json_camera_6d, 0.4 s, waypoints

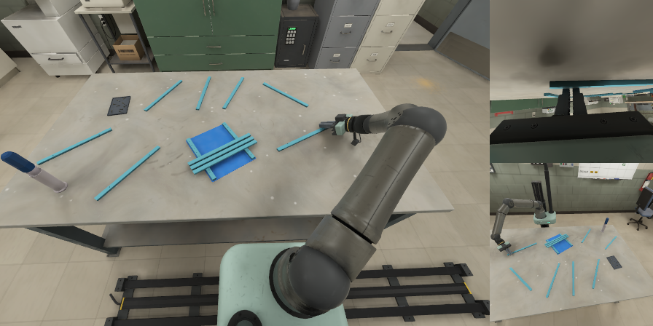R 380 -187 930, -59 -15 79, -69 59 -41, 5. Base. Camera 671, 0 -57 -82
{"arm": {"position": [0.380, -0.187, 0.930], "rotation": [0.405, 0.792, 0.457, -0.695, 0.591, -0.409], "gripper": 0.005}, "base": [0.000, 0.000, 0.000]}

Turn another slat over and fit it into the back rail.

{"arm": {"position": [0.397, -0.160, 0.912], "rotation": [0.406, 0.793, 0.455, -0.694, 0.591, -0.411], "gripper": 0.007}, "base": [0.000, 0.000, 0.000]}
